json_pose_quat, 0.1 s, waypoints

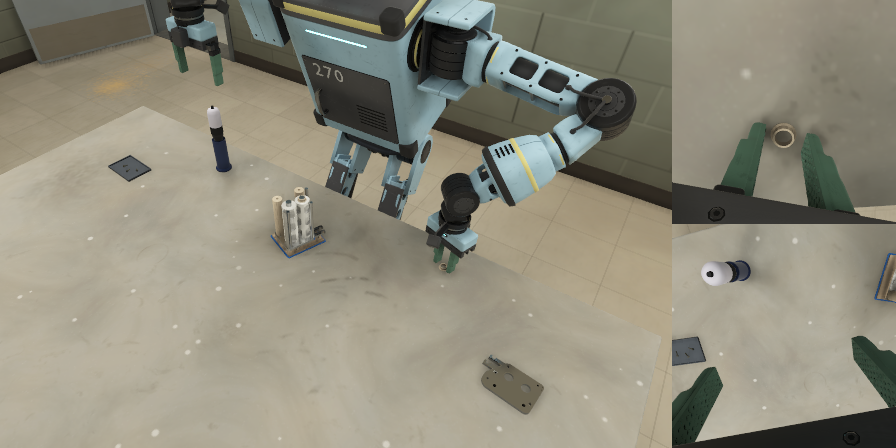R 358 -243 361, 0 0 -100, 0 100 0, 110. L 257 398 19, 0 0 -100, -31 -95 0, 32. Base. Camera 1040 637 853, -60 -43 -67, -58 81 0
{"right": {"position": [0.358, -0.243, 0.361], "rotation": [0.001, 0.000, -1.000, 0.000], "gripper": 0.110}, "left": {"position": [0.257, 0.398, 0.019], "rotation": [0.000, -0.988, 0.156, -0.001], "gripper": 0.032}, "base": [0.000, 0.000, 0.000]}

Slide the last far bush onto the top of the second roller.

{"left": {"position": [0.257, 0.398, 0.017], "rotation": [-0.002, -0.988, 0.154, 0.000]}}
